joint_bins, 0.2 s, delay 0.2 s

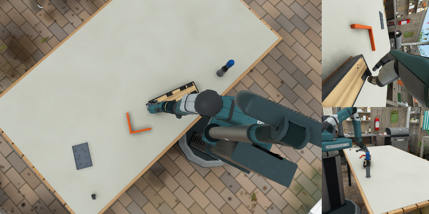R joints -102 55 120 -44 -49, -36 519 73, 37 45 -81, -76 65 1, 10, tips 15 29 124, 15 65 126, 6 44 74. Torso joints 710. Base. Camera -169 403 1386, 10 4 -99, 45 -89 1

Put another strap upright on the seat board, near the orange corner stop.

128 129 127 128 128 28 128 128 128 128 128 128 128 128 128 128 128 128 128
